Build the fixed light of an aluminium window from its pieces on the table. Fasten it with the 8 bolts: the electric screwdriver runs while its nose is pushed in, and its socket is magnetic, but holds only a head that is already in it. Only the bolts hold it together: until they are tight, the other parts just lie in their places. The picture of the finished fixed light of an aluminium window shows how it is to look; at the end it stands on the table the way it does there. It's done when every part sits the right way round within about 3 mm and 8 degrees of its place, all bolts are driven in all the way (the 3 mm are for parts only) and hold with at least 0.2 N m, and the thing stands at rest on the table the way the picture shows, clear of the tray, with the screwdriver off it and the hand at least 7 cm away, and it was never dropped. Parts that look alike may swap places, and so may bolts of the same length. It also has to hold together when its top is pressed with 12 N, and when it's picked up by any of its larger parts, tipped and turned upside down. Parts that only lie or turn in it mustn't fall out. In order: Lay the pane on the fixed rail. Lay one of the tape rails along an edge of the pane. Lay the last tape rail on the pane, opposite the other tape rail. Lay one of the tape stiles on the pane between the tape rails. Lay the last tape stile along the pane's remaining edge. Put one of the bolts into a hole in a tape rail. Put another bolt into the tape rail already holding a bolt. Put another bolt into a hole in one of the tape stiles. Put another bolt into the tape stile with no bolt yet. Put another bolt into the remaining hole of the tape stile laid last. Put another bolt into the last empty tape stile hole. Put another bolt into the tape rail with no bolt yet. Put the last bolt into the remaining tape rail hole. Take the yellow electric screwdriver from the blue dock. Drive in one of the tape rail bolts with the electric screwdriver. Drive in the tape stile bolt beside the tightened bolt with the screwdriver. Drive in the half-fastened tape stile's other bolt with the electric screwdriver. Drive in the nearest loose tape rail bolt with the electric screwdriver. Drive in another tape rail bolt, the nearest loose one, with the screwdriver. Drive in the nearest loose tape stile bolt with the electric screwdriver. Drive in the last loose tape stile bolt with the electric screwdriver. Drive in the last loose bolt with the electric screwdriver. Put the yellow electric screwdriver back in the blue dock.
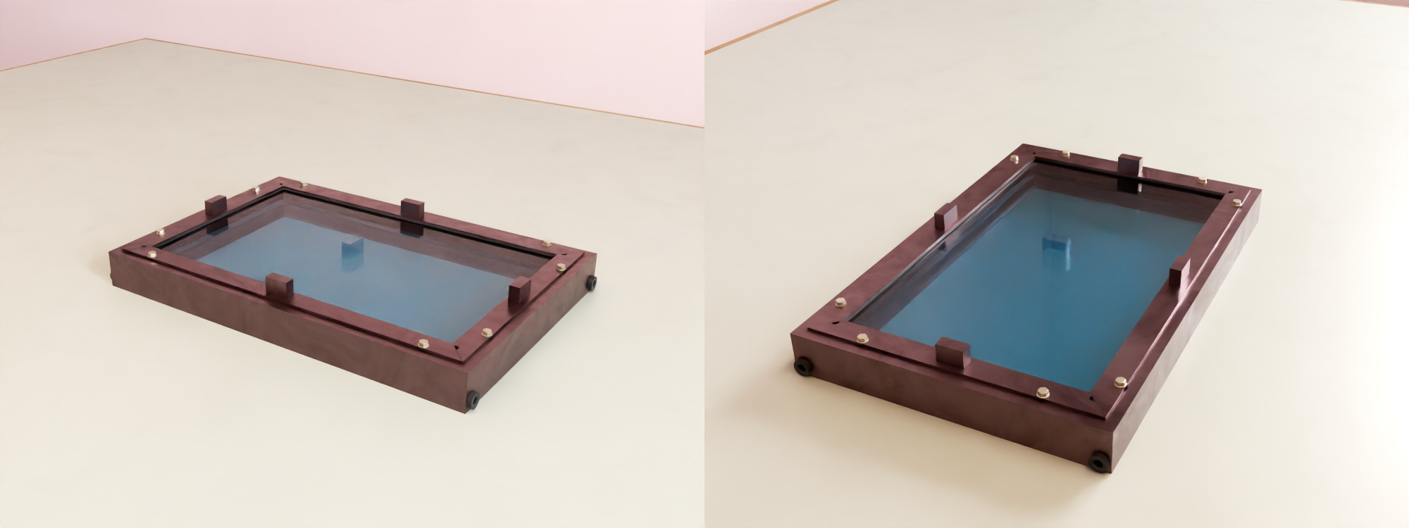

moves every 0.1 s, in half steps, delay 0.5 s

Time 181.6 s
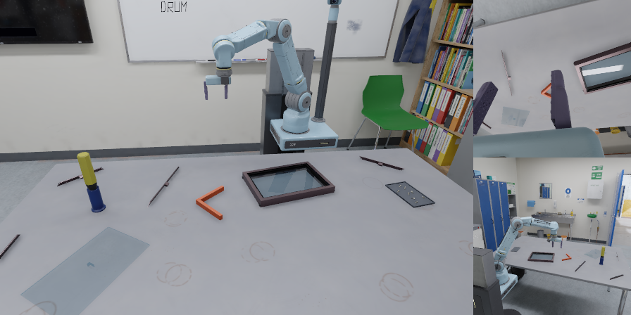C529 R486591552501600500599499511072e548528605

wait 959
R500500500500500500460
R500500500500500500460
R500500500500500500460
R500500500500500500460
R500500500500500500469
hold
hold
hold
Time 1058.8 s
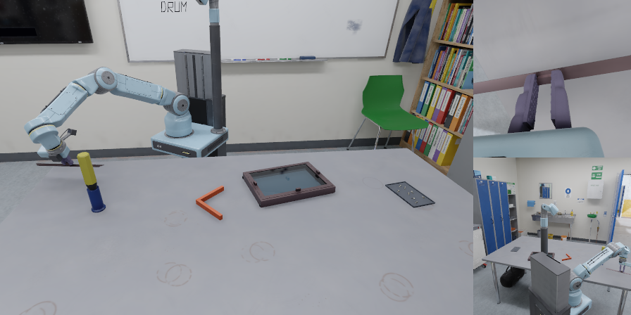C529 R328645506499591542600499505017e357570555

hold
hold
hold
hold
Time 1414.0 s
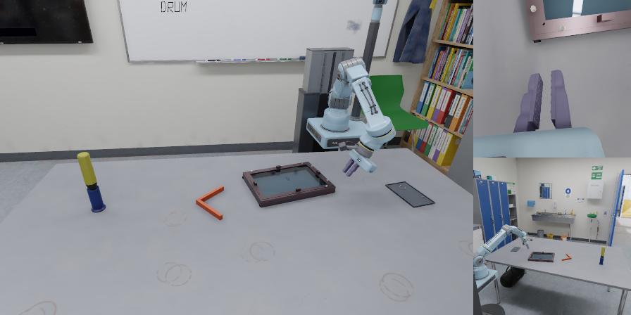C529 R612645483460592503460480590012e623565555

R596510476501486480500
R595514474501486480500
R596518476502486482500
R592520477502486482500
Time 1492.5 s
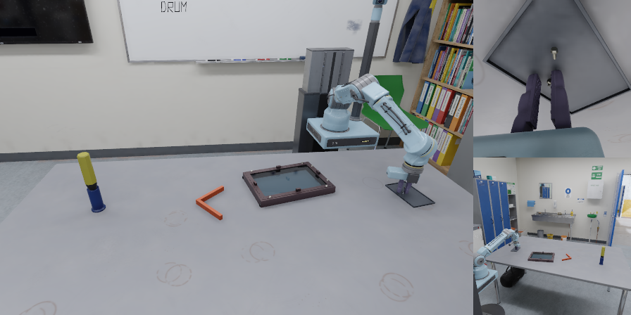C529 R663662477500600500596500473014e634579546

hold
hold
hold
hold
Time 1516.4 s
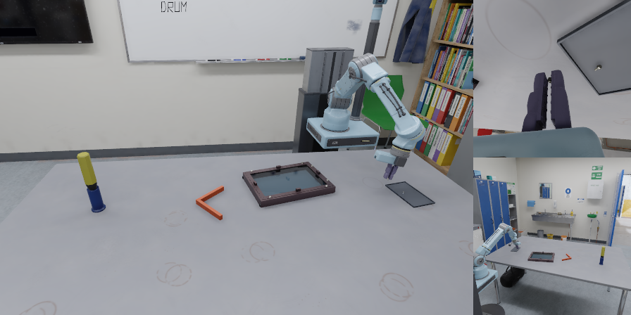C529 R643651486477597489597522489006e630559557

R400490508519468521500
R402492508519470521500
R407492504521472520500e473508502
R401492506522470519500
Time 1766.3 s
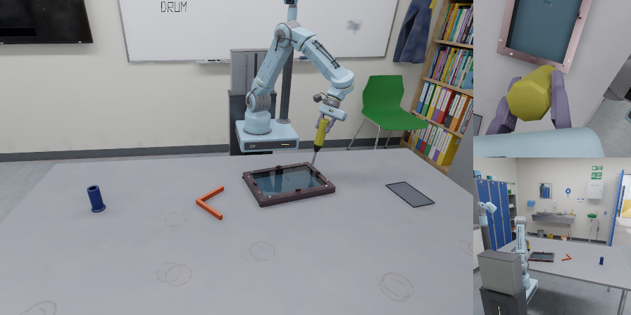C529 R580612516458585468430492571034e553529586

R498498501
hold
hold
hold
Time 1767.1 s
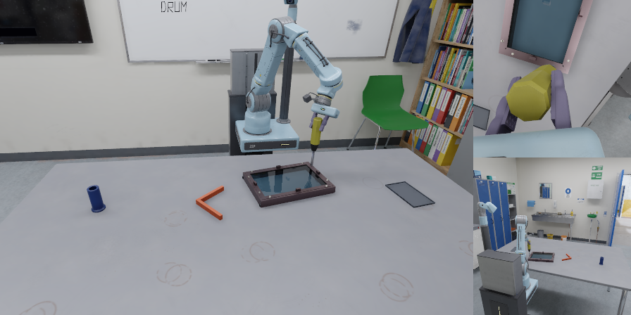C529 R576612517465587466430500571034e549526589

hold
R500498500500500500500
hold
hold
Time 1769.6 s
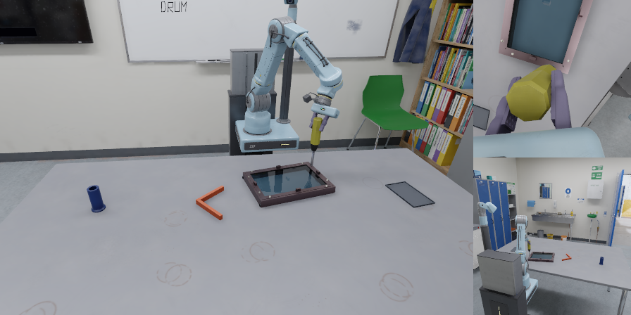C529 R576612517466588466430500571034e549526589

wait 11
R501502502
R499506503
R499508503
R500508500
hold
hold
hold
R500506500
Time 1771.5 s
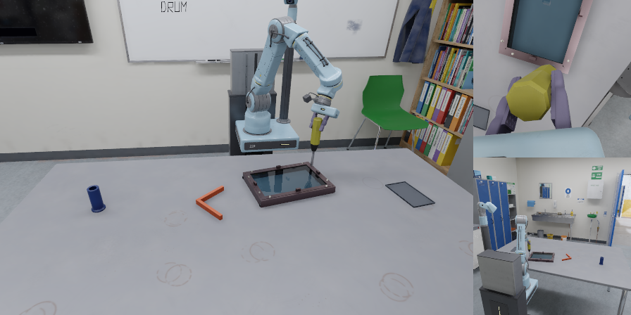C529 R576612518466587465430501571034e549526589

R500508500
hold
hold
hold
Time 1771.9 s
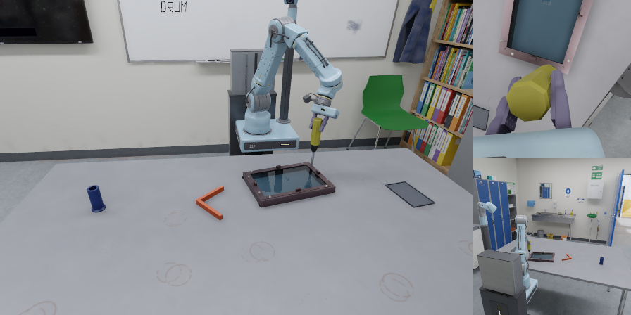C529 R576612518465587465430500571034e549526589

hold
R498508501
hold
hold
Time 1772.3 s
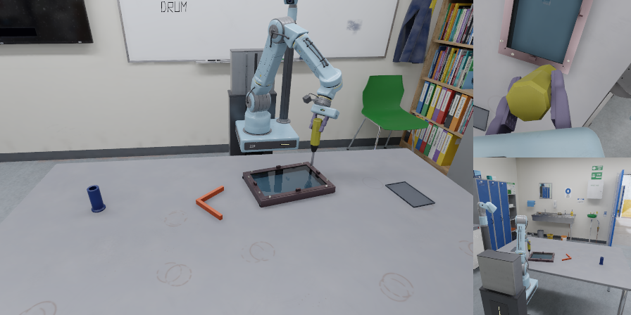C529 R576613518465587465430500571034e549526589

R500506500
hold
hold
R500508500
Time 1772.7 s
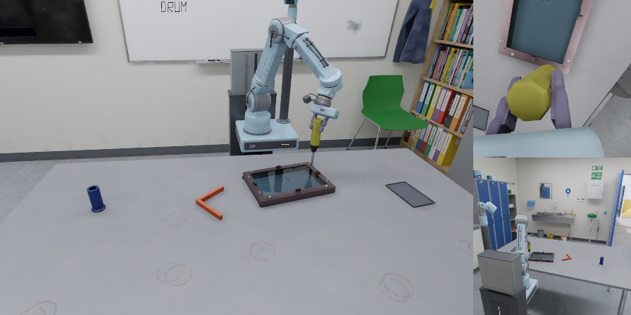C529 R576613518466587465430501571034e549526589

hold
hold
hold
hold
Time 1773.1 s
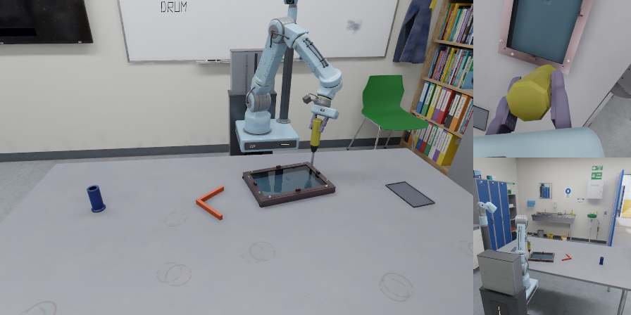C529 R576613518465587465430501571034e549526589

R498508501
hold
hold
hold
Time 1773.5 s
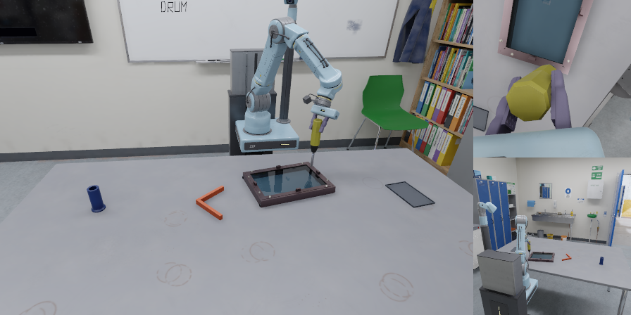C529 R576613518465587465430500571034e549526589

hold
hold
R500508500
hold
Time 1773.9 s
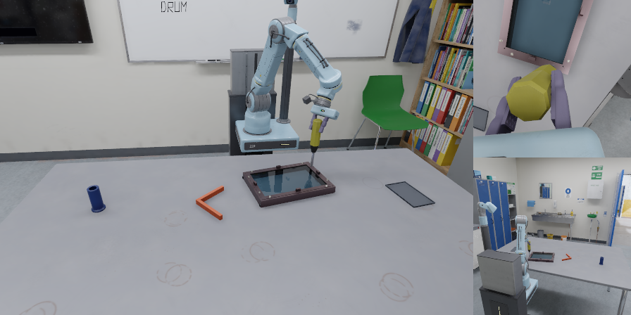C529 R576614518466587465430501571034e549526589

hold
hold
hold
hold
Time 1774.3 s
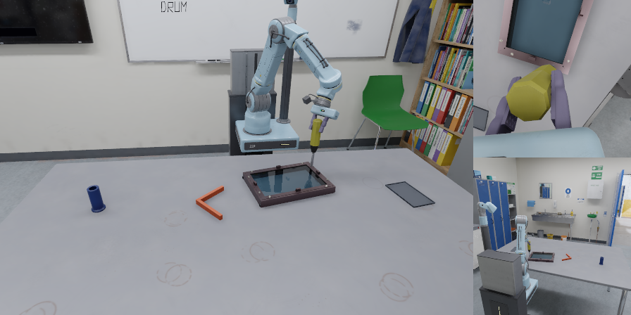C529 R576614518466587465430501571034e549526589

R498508501
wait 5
Re512502502
hold
hold
hold
hold
R500508500
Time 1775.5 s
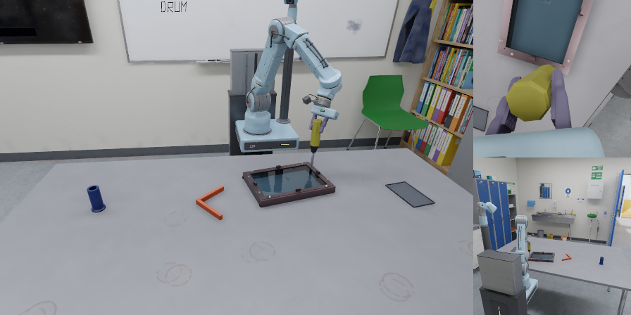C529 R576614518466587465430501571034e550526589

hold
hold
hold
hold
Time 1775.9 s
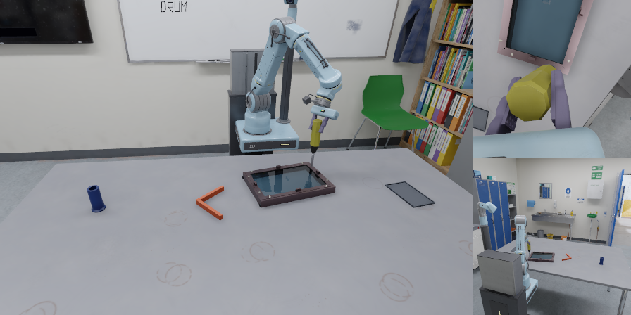C529 R576614518466587465430501571034e550526590

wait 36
R500506500
R500496500
R501484497
R506474487502496499500
R512464470502490499500
R521474444499480498500
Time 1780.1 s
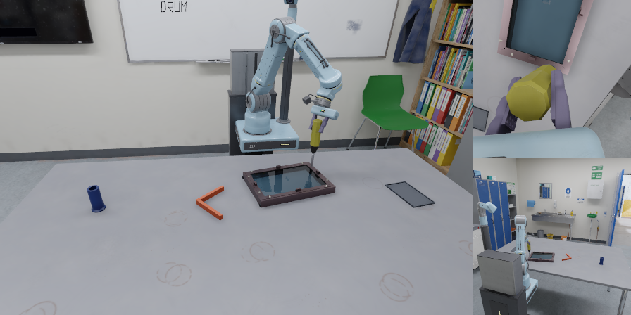C529 R576614518465587465430501571034e550526589

R527488423499472498500
R530496413500470500500
R531496415498470501500
R527498431497474499500
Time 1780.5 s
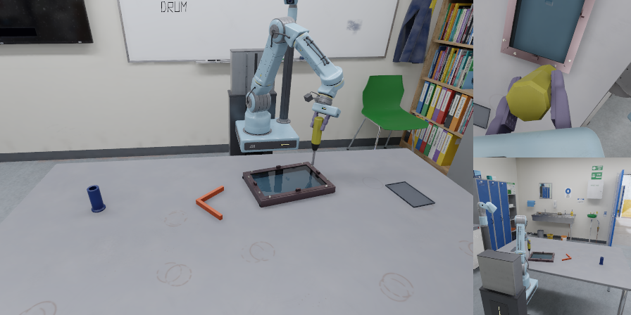C529 R577609514467588465427500569034e550526589

R518498454497482499500
R508498477498490501500
R503498492
hold
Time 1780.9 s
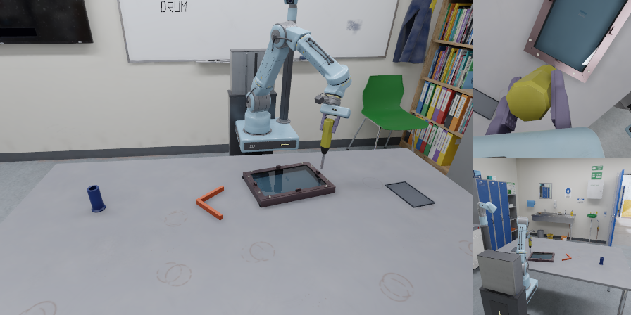C529 R584607495476588459413500550034e552532579

R500498500499500498500
R501498502
hold
hold
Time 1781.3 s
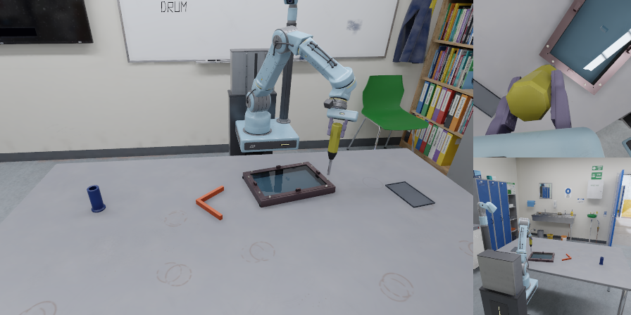C529 R586608490478587456410500544034e552534575

hold
hold
hold
hold
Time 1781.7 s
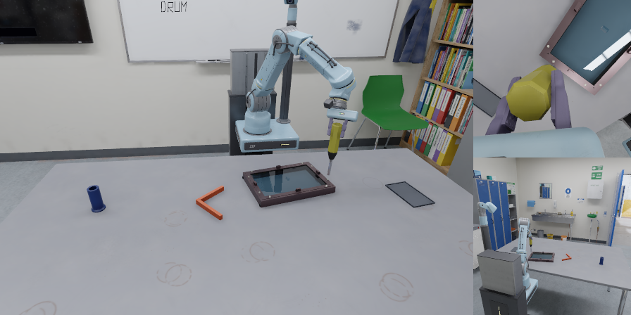C529 R586607490479587456410500544034e552534575

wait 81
R503500497497500503500
R506502493494500507500
R506506493496500506500
R501504497497500503500
R500504500
R501504502500500500500
hold
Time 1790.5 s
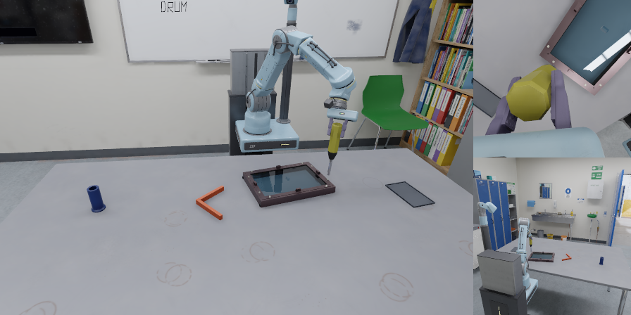C529 R586608490477586455410499544034e554535574

hold
hold
hold
hold
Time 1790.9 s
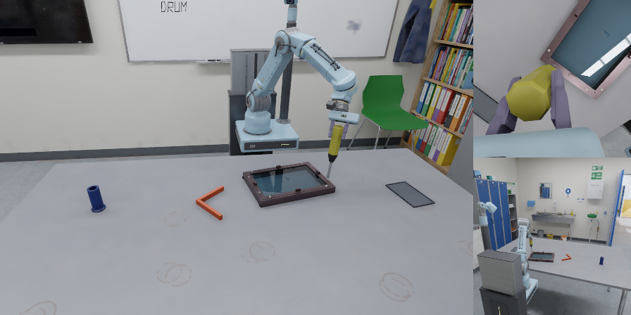C529 R587610489475585454410498544034e555536574

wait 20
R500500500
R500504500
R500508500
R499506503
R499504503
R498506501
R498506501
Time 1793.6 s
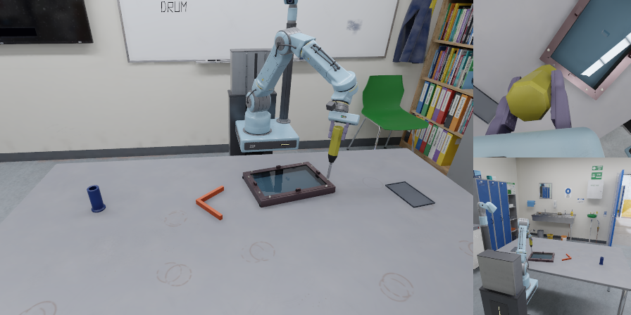C529 R587610489475585454410498544034e555536574

hold
R497504499
R497504497504500499500
R494504496
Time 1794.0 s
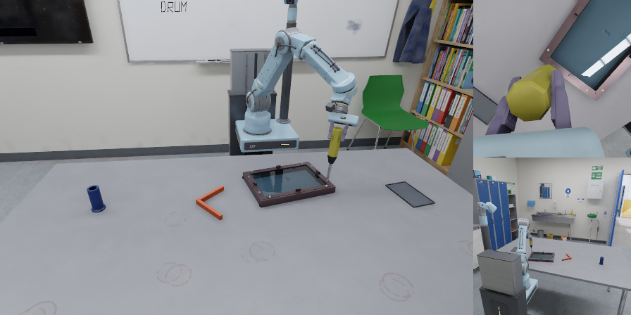C529 R586611489475585453410498544034e555536574

R494504496503500497500
R492504497503500497500
R491504495503500497500
R494504496504500499500
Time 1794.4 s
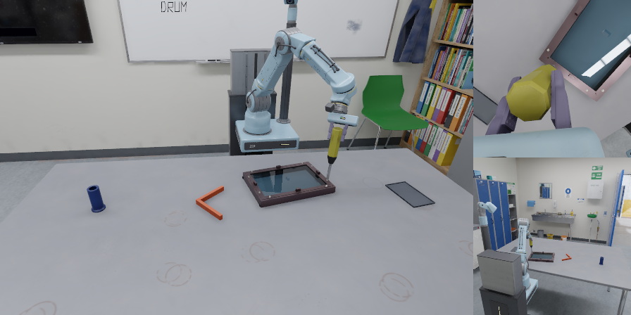C529 R586611489476585453410498544034e554536573

hold
R497504499502500499500
hold
hold
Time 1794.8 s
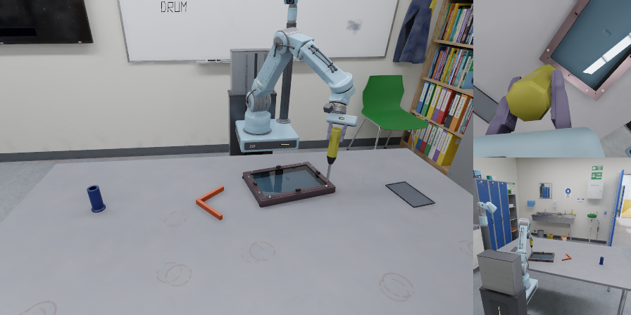C529 R585611488479587455410501544034e552536573

hold
hold
hold
hold
